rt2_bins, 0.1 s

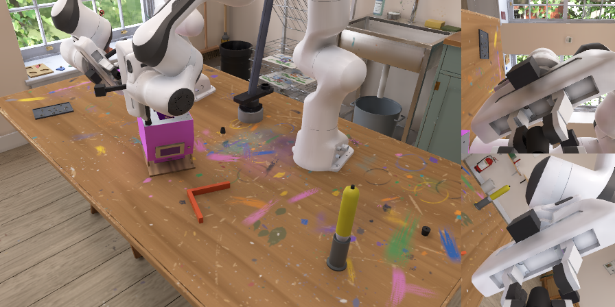R 544 -12 330, 0 100 0, 50 0 87, 19. L 543 18 332, -1 -100 -5, 0 -5 100, 36. Camera 1031 974 735, -58 -61 -54, -73 69 0

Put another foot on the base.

0 128 128 128 128 128 128 254 128 128 128 128 128 128 254
